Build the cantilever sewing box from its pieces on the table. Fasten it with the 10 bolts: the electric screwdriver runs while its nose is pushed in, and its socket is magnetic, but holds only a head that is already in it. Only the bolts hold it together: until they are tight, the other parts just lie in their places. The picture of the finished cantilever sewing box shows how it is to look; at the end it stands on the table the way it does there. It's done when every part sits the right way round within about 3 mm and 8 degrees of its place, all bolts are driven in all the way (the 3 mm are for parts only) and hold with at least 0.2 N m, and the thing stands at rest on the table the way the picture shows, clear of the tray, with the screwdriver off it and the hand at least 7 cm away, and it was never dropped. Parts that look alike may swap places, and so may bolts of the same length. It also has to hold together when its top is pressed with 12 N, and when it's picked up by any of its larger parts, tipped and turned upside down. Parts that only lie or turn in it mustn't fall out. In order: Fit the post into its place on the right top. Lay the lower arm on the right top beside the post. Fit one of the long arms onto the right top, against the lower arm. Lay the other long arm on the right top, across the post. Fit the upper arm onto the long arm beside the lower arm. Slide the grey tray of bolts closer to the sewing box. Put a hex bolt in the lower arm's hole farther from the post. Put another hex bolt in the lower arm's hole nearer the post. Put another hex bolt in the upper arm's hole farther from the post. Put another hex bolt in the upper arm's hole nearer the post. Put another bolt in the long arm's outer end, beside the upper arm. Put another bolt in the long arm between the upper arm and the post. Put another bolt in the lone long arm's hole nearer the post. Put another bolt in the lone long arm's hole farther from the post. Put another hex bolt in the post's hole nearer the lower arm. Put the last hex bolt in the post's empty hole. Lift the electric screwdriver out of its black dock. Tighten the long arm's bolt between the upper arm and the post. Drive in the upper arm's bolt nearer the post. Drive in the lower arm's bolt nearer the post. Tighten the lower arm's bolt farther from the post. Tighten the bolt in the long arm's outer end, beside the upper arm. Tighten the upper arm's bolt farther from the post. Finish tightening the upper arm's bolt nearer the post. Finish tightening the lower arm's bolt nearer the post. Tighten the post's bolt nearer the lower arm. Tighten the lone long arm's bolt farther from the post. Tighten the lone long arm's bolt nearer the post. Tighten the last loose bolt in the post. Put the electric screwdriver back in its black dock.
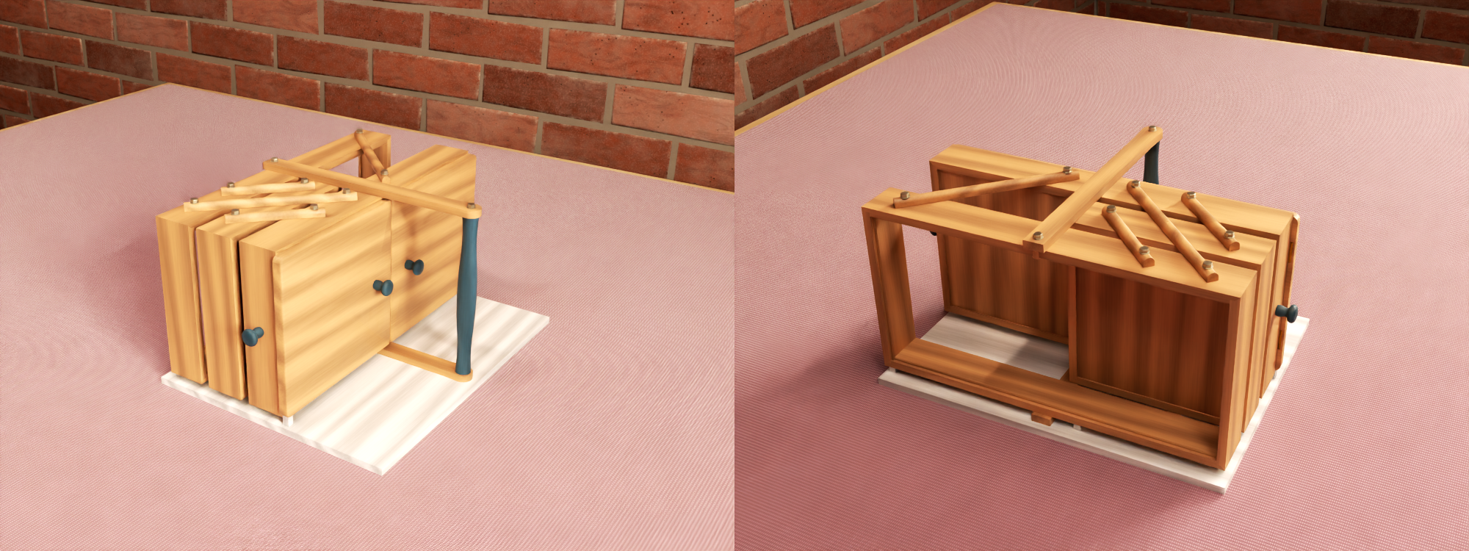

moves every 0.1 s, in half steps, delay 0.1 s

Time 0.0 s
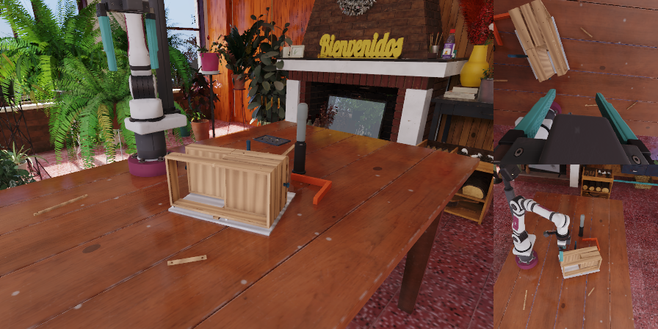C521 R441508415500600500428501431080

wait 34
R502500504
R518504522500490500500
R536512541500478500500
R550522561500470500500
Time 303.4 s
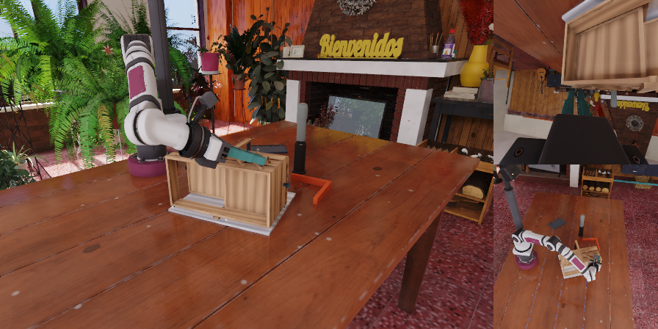C521 R509555402579541546451497587006

R498500499
R498504499
R498506499
hold
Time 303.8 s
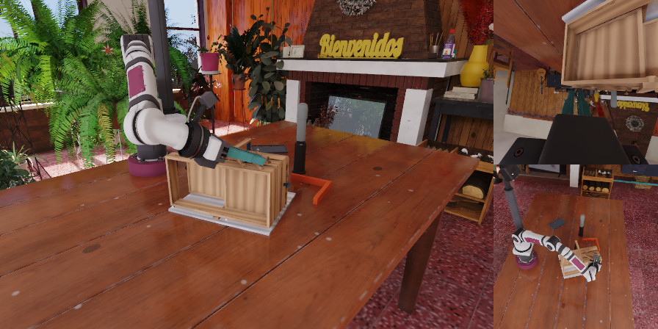C521 R509555401579541546451497587006

R500504500
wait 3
R498500499
R499496497
R501500498
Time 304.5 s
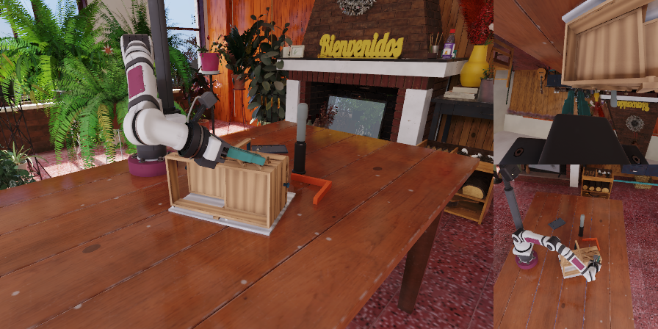C521 R508555401579541546451497587006

R500504500
R500506500
hold
hold
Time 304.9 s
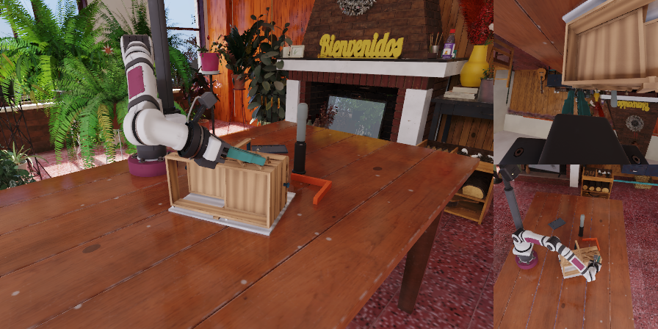C521 R509555401579541546451497587006

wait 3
R502500501
R502496501
R502500501
R500504500
R500506500
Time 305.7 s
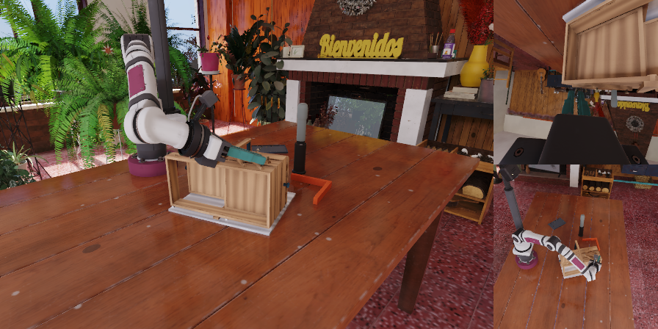C521 R509555401579542546451497587006

hold
hold
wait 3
R500504500
R499506502
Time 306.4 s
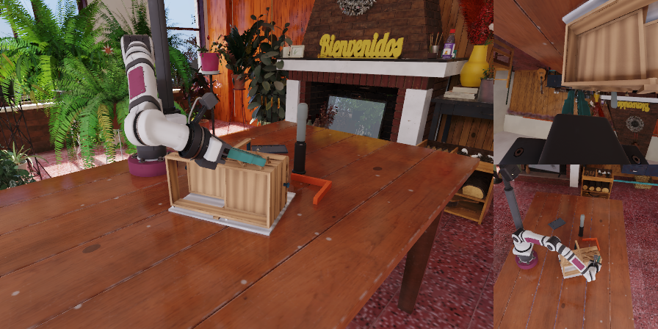C521 R509555401579541546451497587006

hold
R500500500500500500514
R500500500500500500508
hold
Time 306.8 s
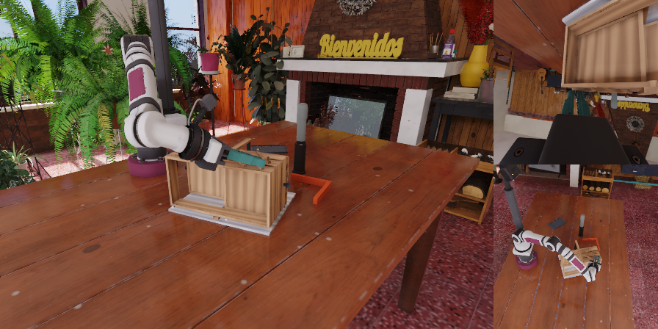C521 R509556401579541545452497587006

hold
hold
hold
R498496499
R493488496
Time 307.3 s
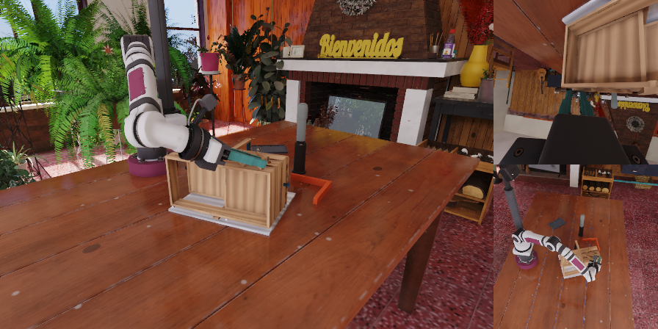C521 R509556401579541545452497587014

R484482491
R472482484
R463484479
R459484479
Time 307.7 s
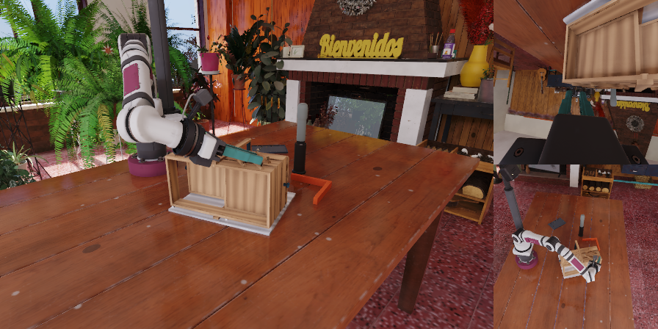C521 R506553400579541545452497587014

R464488482
hold
R495498497
R500500500
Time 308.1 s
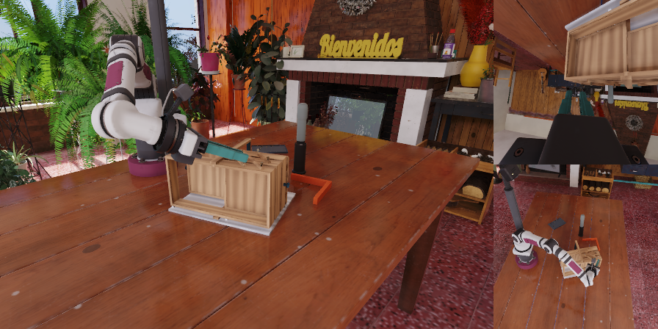C521 R499551396579541545452497587014

hold
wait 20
R499494511499500502500
R496480535498500503500
R502472561497500510500
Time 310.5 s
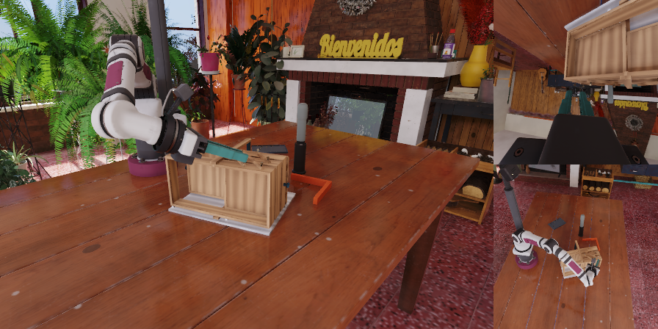C521 R499550397579542545452497587014

R515478582494502515500
R527490594493500521497
R535500596492500523507
R540508596491500525500
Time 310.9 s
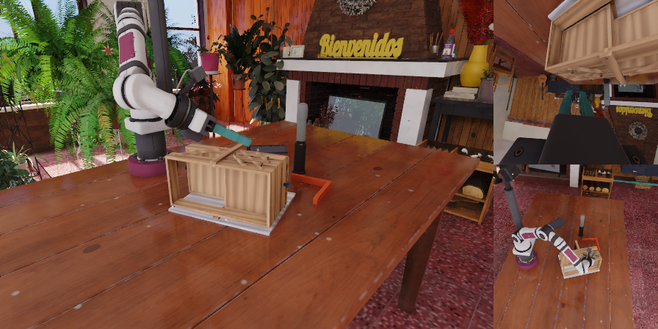C521 R502547412576551542454496589014

R540514596491500525500
R536518594491500525500
R533520595491502525500
R532522594490502526500
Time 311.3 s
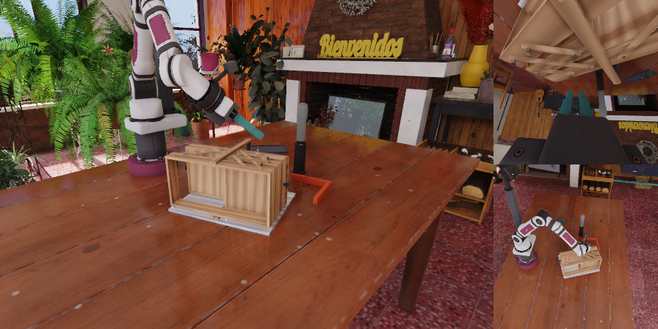C521 R509549432566566537455495589011

R527526594490502526500
R525528594488502525500
R520528599488502525500
R515528598490502526500
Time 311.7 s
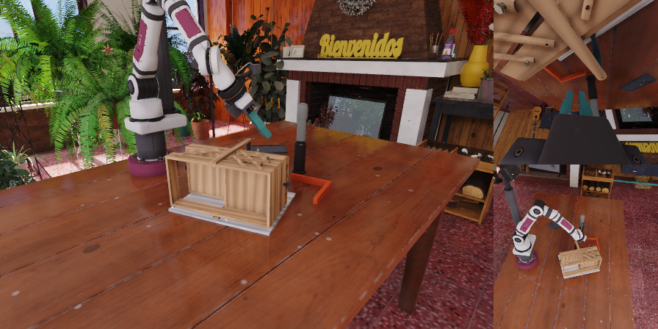C521 R516556454551581528459495591011

R512528596490502526500
R509530597490502526500
R505532600490502526500
R501532599490502526500
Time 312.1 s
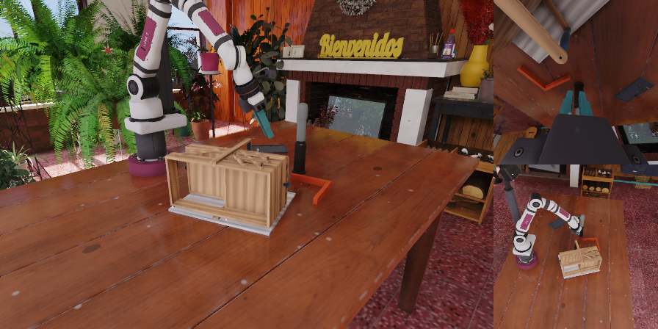C521 R518561471537590521461495592011

R499534598489502528500
R497534597489502528500
R493536597490502526500
R489536597490504526500
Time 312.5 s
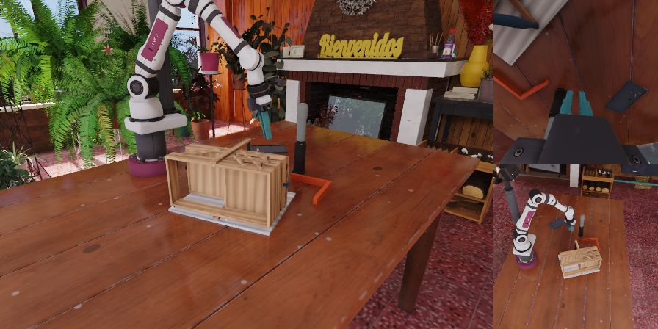C521 R518568492519597512464496593011

R484536597489504528500
R481536595490502529500
R479536594491502527500
R477536593491504527500
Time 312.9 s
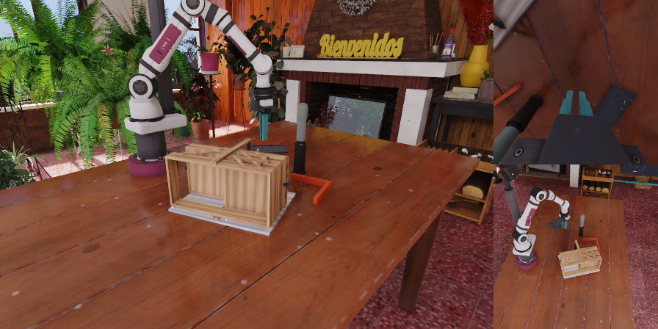C521 R515576512499600502466498594011

R477538593490504526500
R479538594490502526500
R484536597490502526500
R494534591493504524500
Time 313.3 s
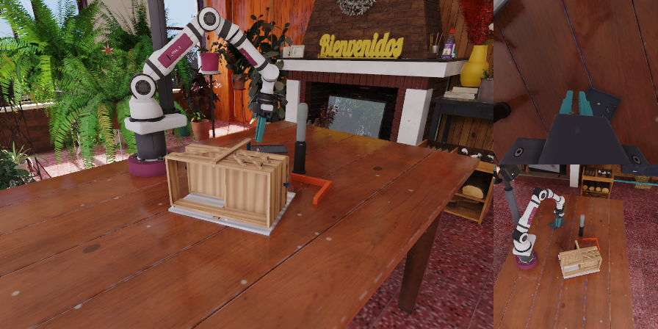C521 R510583531481598494469500595011

R512528576496504516500
R518520554499502511500
R512510528
hold
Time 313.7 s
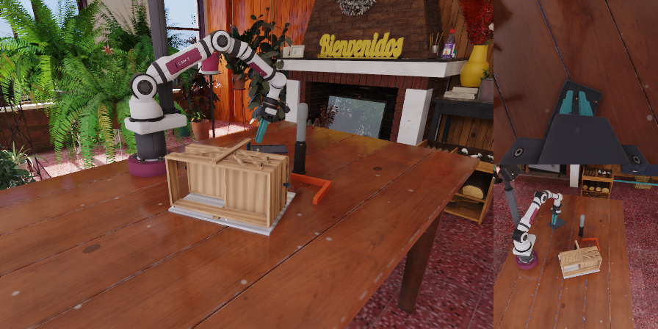C521 R511589546468594489470501595011

hold
hold
hold
hold
